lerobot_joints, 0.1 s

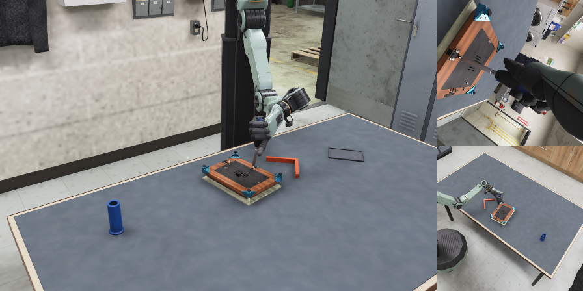R joints -13 32 85 -64 -82 -31, 729 -98 190, -11 -96 -27, 98 -7 -17, 0, tips 81 115 94, 28 39 89, 7 36 72, -16 35 62. Torso joints 536. Base. Camera 2132 -265 836, -90 5 -44, 5 100 1
{"j1.pos": -12.5, "j2.pos": 32.3, "j3.pos": 85.1, "j4.pos": -64.4, "j5.pos": -82.3, "j6.pos": -30.7, "grip.pos": 0, "thumb_x.pos": 80.6, "thumb_y.pos": 114.5, "thumb_z.pos": 94.4, "index_x.pos": 27.7, "index_y.pos": 39.2, "index_z.pos": 88.5, "middle_x.pos": 7.3, "middle_y.pos": 35.8, "middle_z.pos": 72.4, "ring_x.pos": -15.7, "ring_y.pos": 34.8, "ring_z.pos": 61.9, "t1.pos": 536.5, "forward.pos": 0.0, "left.pos": 0.0, "turn_left.pos": 0.0}

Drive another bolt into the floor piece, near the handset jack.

{"j1.pos": -12.5, "j2.pos": 32.7, "j3.pos": 85.5, "j4.pos": -64.2, "j5.pos": -82.6, "j6.pos": -31.2, "grip.pos": 0, "thumb_x.pos": 79.0, "thumb_y.pos": 114.5, "thumb_z.pos": 95.8, "index_x.pos": 28.1, "index_y.pos": 40.5, "index_z.pos": 80.4, "middle_x.pos": 6.9, "middle_y.pos": 40.6, "middle_z.pos": 69.3, "ring_x.pos": -15.6, "ring_y.pos": 39.0, "ring_z.pos": 58.3, "t1.pos": 536.7, "forward.pos": -0.2, "left.pos": 0.0, "turn_left.pos": 0.0}
